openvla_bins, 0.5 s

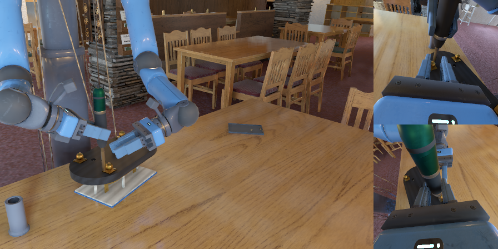R -220 18 867, 67 25 70, 62 32 -71, 30. L -187 67 910, -83 45 -33, -50 -36 79, 26. Base. Camera 573, 3 -92 -38

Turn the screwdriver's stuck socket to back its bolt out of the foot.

128 128 128 128 128 128 0 112 131 120 128 127 123 70 128 128 128
